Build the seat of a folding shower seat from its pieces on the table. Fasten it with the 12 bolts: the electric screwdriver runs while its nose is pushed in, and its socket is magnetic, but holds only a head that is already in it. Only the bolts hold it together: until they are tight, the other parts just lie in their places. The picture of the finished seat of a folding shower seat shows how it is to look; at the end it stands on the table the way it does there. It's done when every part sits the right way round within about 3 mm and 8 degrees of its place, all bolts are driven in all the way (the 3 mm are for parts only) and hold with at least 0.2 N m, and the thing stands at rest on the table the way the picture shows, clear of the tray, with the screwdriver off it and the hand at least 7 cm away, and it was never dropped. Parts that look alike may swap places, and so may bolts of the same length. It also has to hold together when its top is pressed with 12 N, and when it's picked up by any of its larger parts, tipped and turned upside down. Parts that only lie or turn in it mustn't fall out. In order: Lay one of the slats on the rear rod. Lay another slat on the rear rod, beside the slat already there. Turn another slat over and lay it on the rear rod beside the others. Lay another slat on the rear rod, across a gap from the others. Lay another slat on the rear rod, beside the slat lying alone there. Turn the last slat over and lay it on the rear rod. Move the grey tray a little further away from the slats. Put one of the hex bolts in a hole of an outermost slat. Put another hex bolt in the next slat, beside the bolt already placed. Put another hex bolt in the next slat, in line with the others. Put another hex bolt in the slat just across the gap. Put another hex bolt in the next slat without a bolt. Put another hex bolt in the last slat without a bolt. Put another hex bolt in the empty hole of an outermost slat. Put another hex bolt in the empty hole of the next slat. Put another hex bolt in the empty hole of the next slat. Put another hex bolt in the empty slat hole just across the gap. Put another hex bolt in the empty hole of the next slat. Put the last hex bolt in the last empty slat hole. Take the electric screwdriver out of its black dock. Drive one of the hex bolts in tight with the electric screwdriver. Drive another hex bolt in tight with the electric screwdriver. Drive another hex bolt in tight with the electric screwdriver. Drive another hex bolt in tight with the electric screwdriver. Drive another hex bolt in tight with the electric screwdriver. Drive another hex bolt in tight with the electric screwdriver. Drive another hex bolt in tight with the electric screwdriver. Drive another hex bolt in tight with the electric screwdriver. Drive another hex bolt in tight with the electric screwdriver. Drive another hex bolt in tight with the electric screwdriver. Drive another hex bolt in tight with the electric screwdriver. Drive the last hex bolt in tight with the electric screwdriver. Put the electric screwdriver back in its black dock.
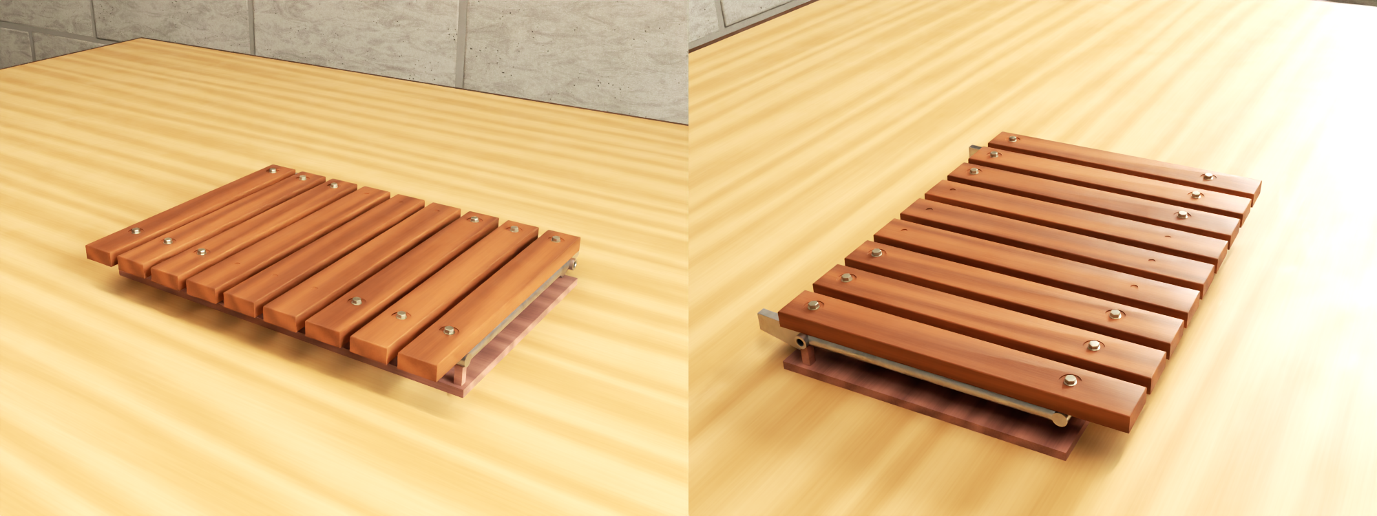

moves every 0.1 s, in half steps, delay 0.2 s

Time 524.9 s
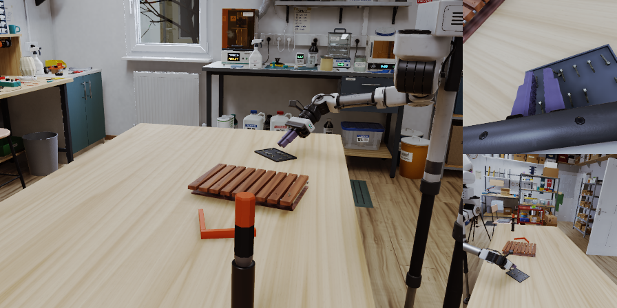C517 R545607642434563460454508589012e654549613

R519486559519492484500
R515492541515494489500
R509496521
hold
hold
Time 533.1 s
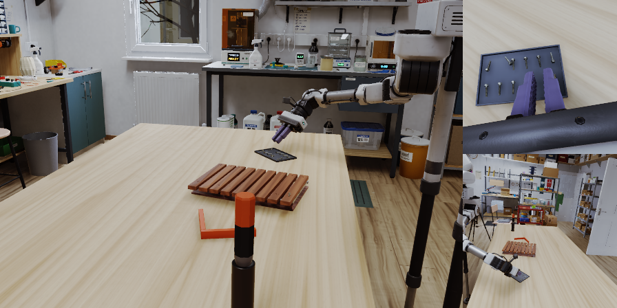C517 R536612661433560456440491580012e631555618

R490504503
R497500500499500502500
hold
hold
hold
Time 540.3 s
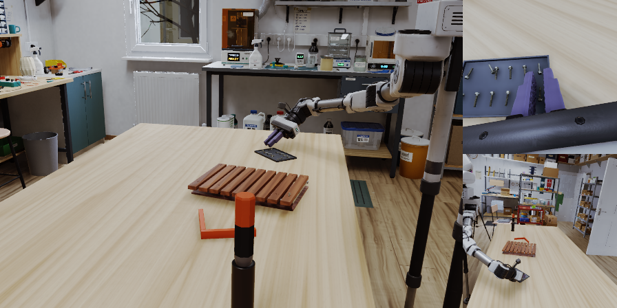C517 R532614661431555454439490579012e624558618

R483510485
R487508488
R492504494
R497500498500498500500
hold
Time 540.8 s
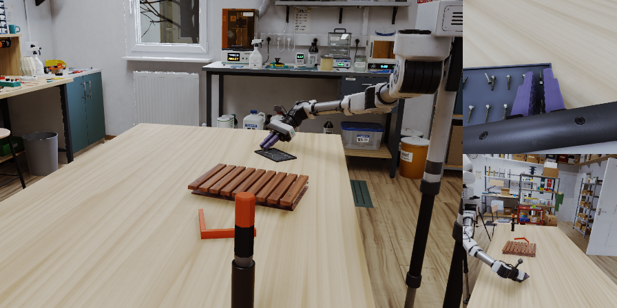C517 R528616658431555454439490579012e623559617

hold
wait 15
R500502500
R500504500
R498506499
R499506502
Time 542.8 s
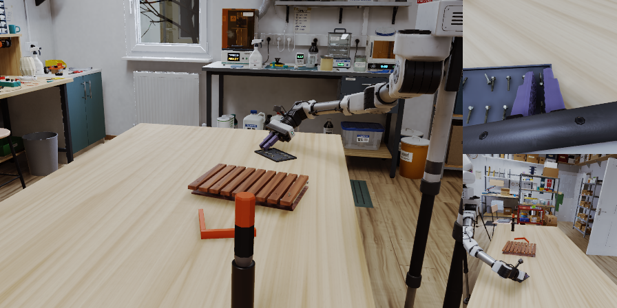C517 R528616658431555453438490578012e622559617

R500504500
hold
hold
R500502500
hold
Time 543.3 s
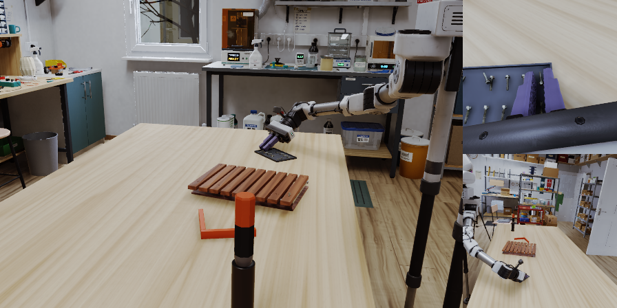C517 R528617658431555453438490578012e622560617

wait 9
R502500501
hold
hold
R499502502
hold
hold
hold
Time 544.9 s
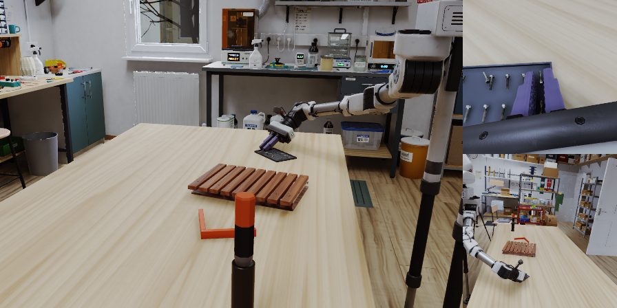C517 R528617658431555453438490578011e622560617

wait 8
R500500500501502498488
hold
R500502500500500500500
R500502500
hold
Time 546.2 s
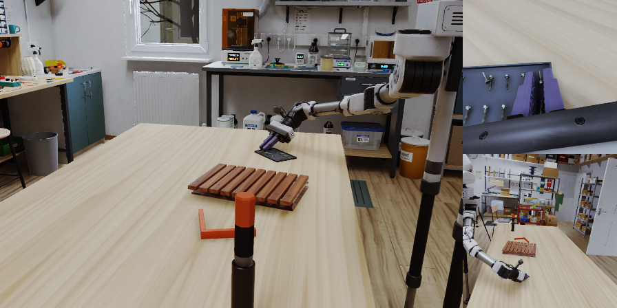C517 R528617658431556454439490578006e622560617

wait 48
R500500500
R500494500
R501484496
R502468484504500498500
R500460466508500493500e554466507
R500460443512498487500
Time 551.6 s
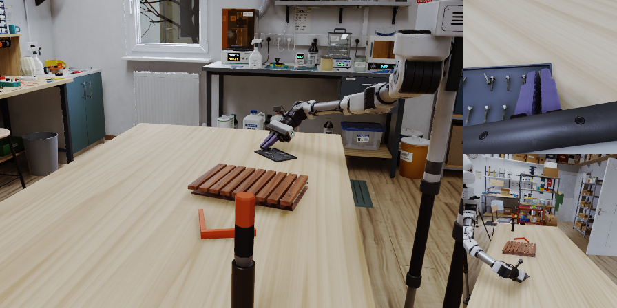C517 R528613657432557454439489578006e626558618

R501464421516498482500
R501470407520498480500
R501476397521498478500
R501484394522498477500
R500492391521498475500
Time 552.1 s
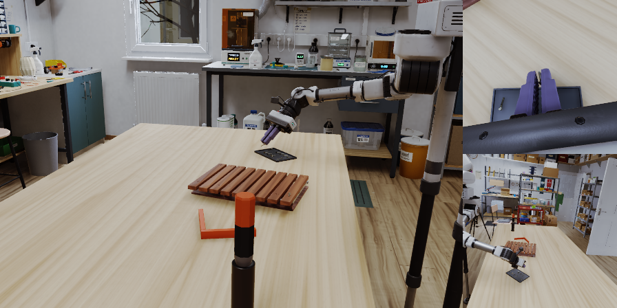C517 R528605635443574464436487576006e641541619

R502496392521498475500
R504498394521498475500
R502498395521500475500
R504498394522500474500
R504498394522500474500e403414491
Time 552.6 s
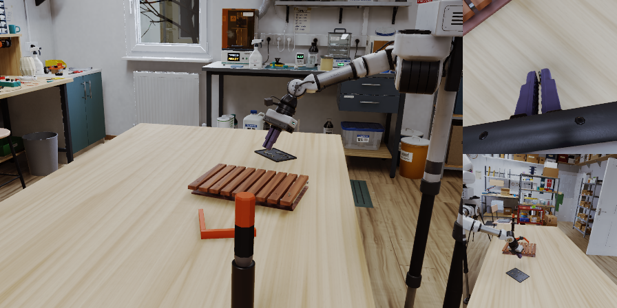C517 R528604609460589478433488573006e633514621

R502496392522500474500e403454491
R499496393522500474500e397484492
R495496392521502475500e387506492
R492494395521502475500
R495496395522502474500
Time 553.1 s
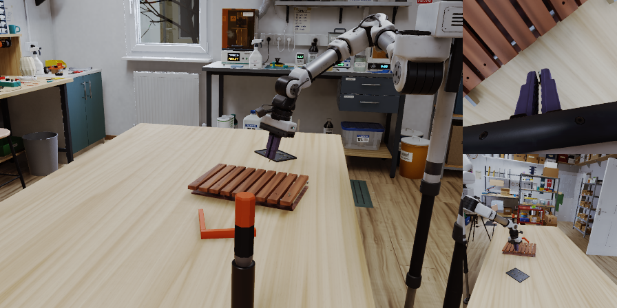C517 R529603580483599498429490570006e606502619

R498496394522502474500
R500496396523500475500
R501496397521500475500
R501496397521502475500
R501494394521502475500
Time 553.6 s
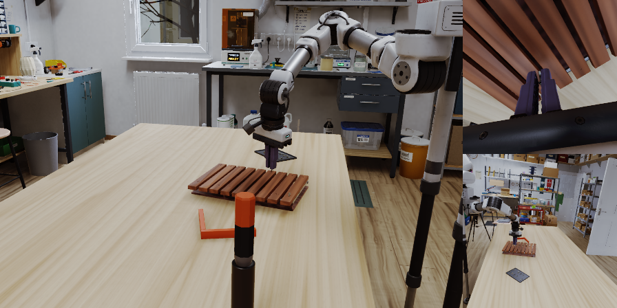C517 R528602552507598518428492569006e568501603

R500496398519502477500
R500502416517502480500
R501510441511500485500
R500516466506500492500
R498518486
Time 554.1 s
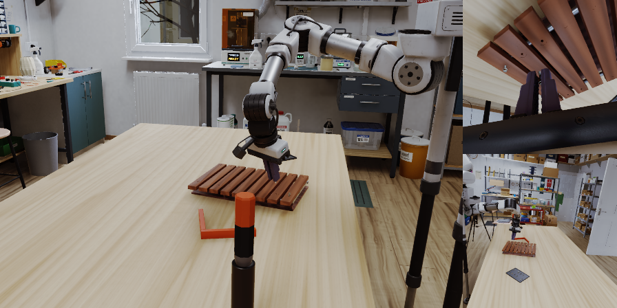C517 R528602525528589535428495569006e543507579

R500514497
R500510500
hold
hold
hold
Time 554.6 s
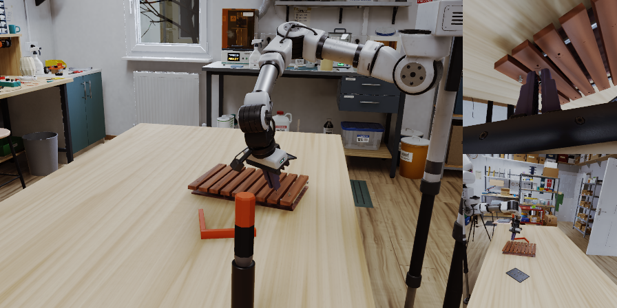C517 R528605524529589536428496569006e541510576

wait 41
R499502502
R497504500
R498506499
R501506498
R501506498
